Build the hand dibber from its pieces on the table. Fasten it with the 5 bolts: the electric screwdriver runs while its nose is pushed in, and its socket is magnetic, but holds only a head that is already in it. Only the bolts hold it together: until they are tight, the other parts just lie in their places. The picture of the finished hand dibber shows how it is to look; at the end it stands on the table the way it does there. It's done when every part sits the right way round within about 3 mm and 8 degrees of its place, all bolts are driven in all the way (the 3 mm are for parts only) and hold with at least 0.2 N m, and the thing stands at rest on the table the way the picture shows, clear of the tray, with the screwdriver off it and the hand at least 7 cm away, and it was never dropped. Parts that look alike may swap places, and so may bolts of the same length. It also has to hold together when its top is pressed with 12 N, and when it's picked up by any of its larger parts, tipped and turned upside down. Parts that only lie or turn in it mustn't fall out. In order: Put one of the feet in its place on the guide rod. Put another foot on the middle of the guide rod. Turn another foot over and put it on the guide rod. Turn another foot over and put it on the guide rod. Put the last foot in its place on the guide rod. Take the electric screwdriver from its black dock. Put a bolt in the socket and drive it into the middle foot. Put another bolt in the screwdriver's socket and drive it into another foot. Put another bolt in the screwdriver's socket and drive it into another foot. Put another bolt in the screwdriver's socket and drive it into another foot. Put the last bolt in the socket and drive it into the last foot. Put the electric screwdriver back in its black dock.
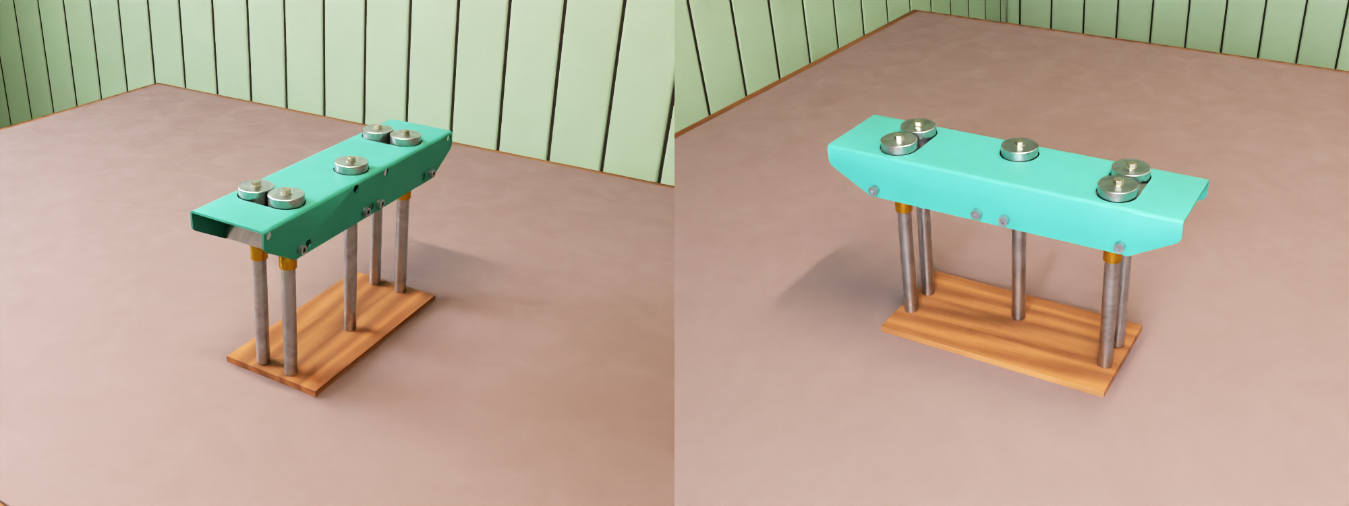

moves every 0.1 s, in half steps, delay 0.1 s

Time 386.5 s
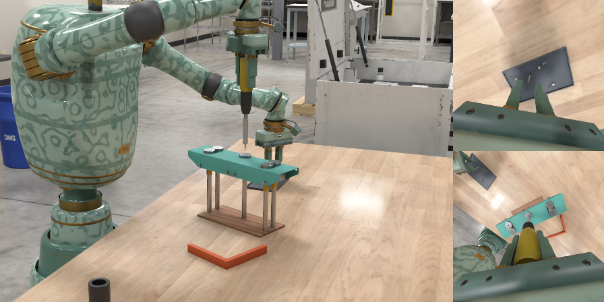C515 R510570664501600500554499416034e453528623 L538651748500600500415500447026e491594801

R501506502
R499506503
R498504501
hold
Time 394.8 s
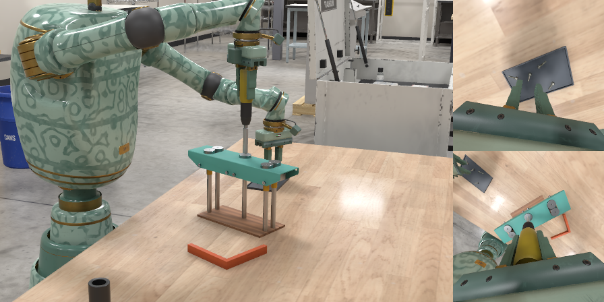C515 R510577664501600500549499413034e453531622 L538651748500600500415500447026e491594801

R500510500500502500500
R500512500
hold
R500512500500502500500
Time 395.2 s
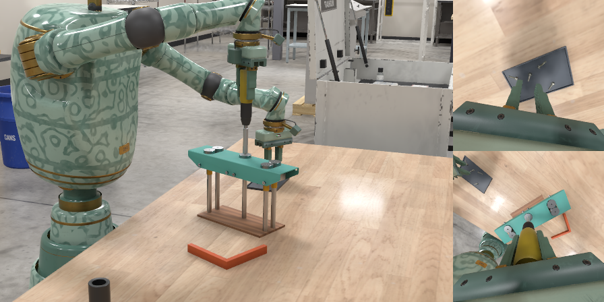C515 R511577664501600500548499412034e453531622 L538651748500600500415500447026e491594801

hold
R500510500500502500500
R500512500
R500512500502502499500
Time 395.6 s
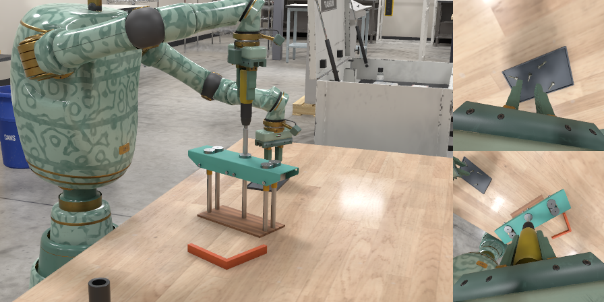C515 R511578664501600500547499412034e454531622 L538651748500600500415500447026e491594801

hold
R500510500500502500500
R500512500
hold
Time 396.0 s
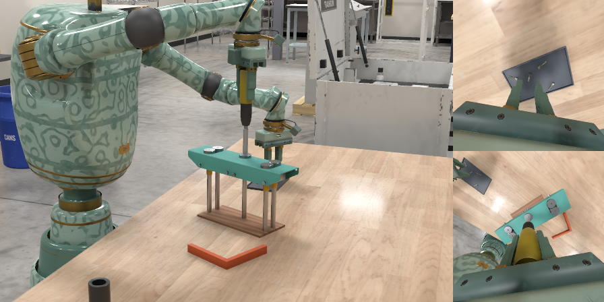C515 R511578664501600500546499411034e453531622 L538651748500600500415500447026e491594801

hold
R500512500500502500500
hold
R500512500500502500500
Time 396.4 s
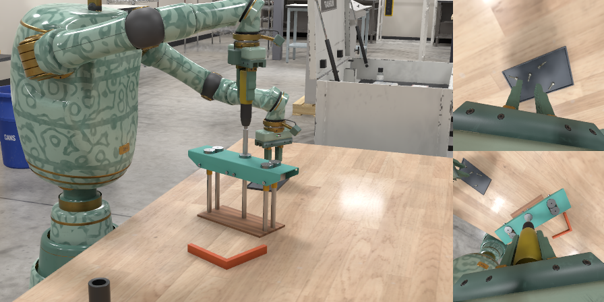C515 R510578664501600499545499411034e453531622 L538651748500600500415500447026e491594801

R500498500500500500500
hold
hold
hold
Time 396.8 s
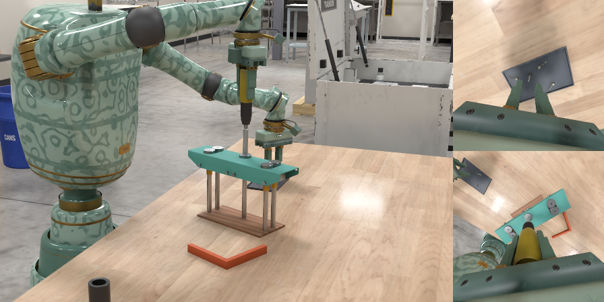C515 R511577664501600499546499411034e453531622 L538651748500600500415500447026e491594801

hold
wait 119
L500500500500500500488
R500502500 L500502500
R500500500 L498508501
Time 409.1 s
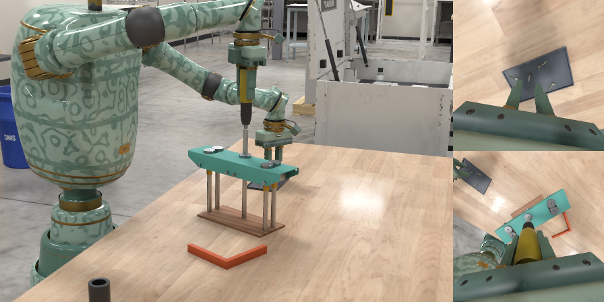C515 R511577664501600499546499411034e453531622 L538651748500600500415500447018e491594801

R500494500 L498518501
R500486500 L499526498
R500476500 L499528498
R498472501 L498524501
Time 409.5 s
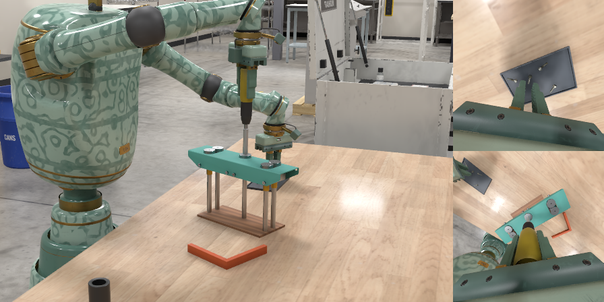C515 R511576664500600500546499411034e453530623 L538655747500600500415500447014e491595800

R496480501 L498516501
R498486501 L500508500
L500504500
hold
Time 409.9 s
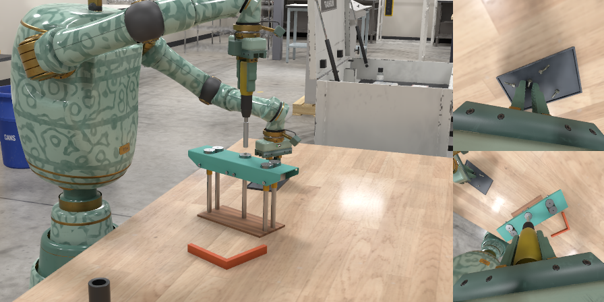C515 R511572664501600499546499411034e453528623 L538659747500600500415500447014e490597799

hold
L498498501500500500486
hold
hold
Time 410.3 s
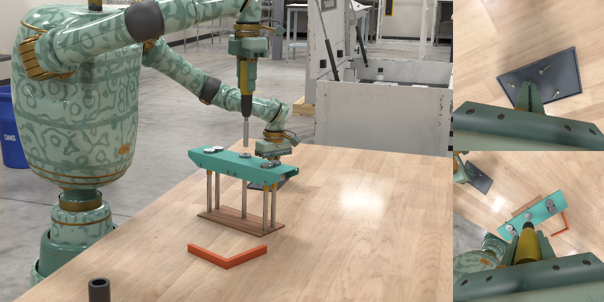C515 R511572664501600499546499411034e453528623 L538659747500600500415500447003e490597799

hold
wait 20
R496496500504502499500
R490496495507506497500 L498494501
R474490489519516495500 L497480499
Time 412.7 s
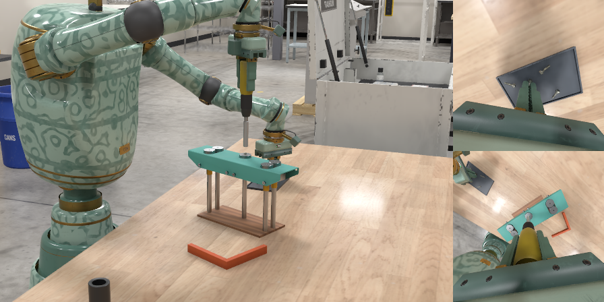C515 R510572664502600501544500410034e453528623 L538659747500600500415500447003e490597799

R456484481535528491500 L494466496500502500500
R438480473551538488500 L486454482496508501500
R427480468561544491500 L476450466491514504500
R425478467567544495500 L468446450487520505500
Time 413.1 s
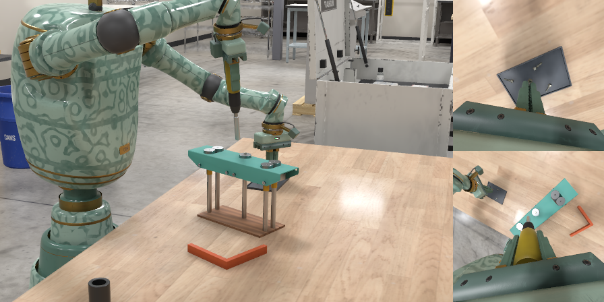C515 R500569660513595528524525406034e441532605 L537651745499600498413498451003e491595801

R426480469566540500500 L461444440483524505500
R441486476553530503500 L455446434481528505500
R461492488538520504500 L452444433478530504500
R480498497522512502500 L451442431478530504500
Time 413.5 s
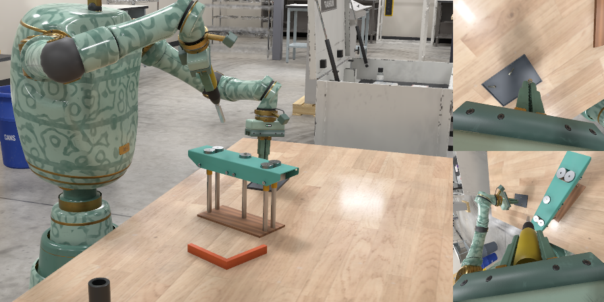C515 R487566654525575561501563422034e416544586 L528640731495599486405490469003e493593800

R493500503509504501500 L454442432477528502500
R497500503 L456440431477528501500e509502475
L456442431477528501500
R498496501502500499500 L451442429478528500500
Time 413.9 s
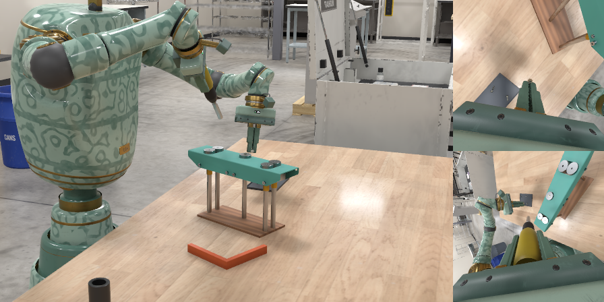C515 R485567654526572565497568426034e411547584 L518627717489595471401486492003e495592796

L448440428478528498500
L447442431475526497500e504508462
L448440434474526495500
L448440434474526495500
